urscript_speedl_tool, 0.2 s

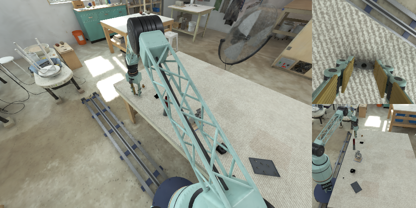R -198 792 808, 0 100 0, -93 0 37, 46. Base. Head 12 50. Camera 820, 0 77 64, 100 0 0

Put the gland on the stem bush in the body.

speedl(in_tool([0.000, 0.001, -0.099, 0.00, 0.00, 0.04]), a=5)
rq_move(202)
set_base([0.000, 0.000, 0.00])
set_head([0.00, 0.00])
